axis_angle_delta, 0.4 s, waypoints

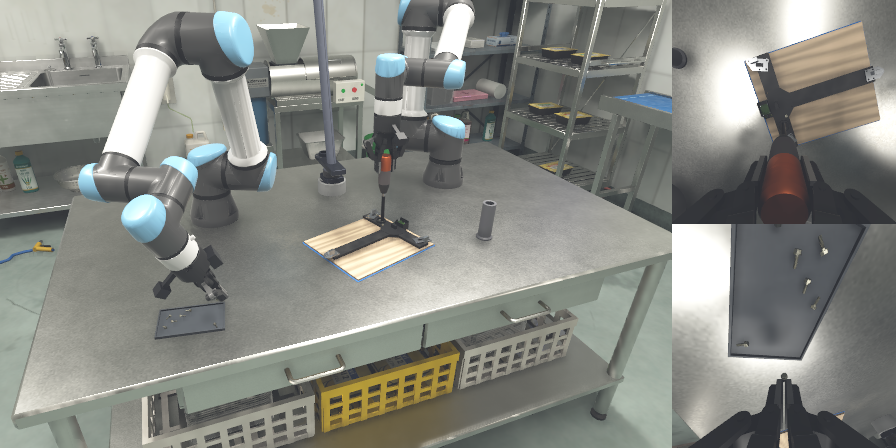R 561 -471 66, -24 41 -88, -97 -13 20, 2. L 308 52 207, 1 0 -100, 0 -100 0, 35. Camera 1451 -522 700, -82 31 -48, 35 94 0

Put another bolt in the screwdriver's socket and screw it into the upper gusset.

right position: -1.8 2.9 0.3; rotation: -0.08 0.50 -0.86 17.0; gripper: 0.0
left position: 0.0 0.0 -0.4; rotation: 0.20 -0.98 0.01 0.1; gripper: 0.0
